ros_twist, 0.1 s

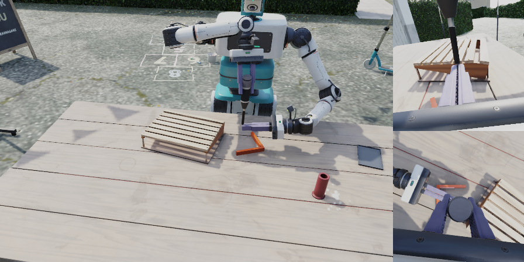R 438 2 279, 33 9 -94, 26 -96 0, 36. L 434 10 98, 0 -99 -12, -100 0 0, 2. Base. Camera 1634 -20 875, -82 -13 -56, -15 99 0

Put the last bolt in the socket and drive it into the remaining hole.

right_twist: {linear: {x: 0.001, y: -0.009, z: -0.004}, angular: {x: 0.00, y: 0.00, z: 0.00}}
right_gripper: {position: 0.020}
left_twist: {linear: {x: -0.001, y: 0.000, z: 0.004}, angular: {x: 0.00, y: 0.00, z: 0.00}}
left_gripper: {position: 0.000}
cmd_vel: {linear: {x: 0.000, y: 0.000}, angular: {z: 0.00}}
